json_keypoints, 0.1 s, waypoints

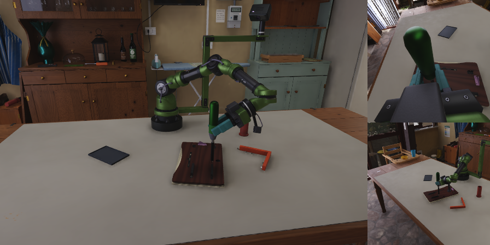R 468 133 166, 0 -86 -51, -100 0 1, 32. Camera 1257 -93 507, -92 14 -36, 15 99 0
{"arm": {"points": [467.8, 236.2, 227.3, 493.9, 133.1, 165.8, 441.7, 132.9, 166.1]}}

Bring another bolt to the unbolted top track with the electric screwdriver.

{"arm": {"points": [469.3, 237.4, 219.6, 490.6, 134.2, 158.3, 448.1, 134.0, 158.6]}}
